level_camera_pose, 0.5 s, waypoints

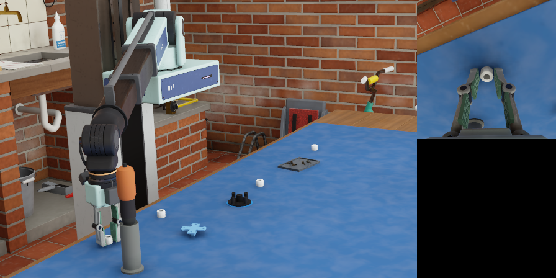R -254 601 1476, 0 100 0, 78 0 63, 26. Base. Camera 1379, -1 25 97, 100 4 0
R437650619500600500578500563026 B500500500

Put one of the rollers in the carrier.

R437646619500600500578500563009
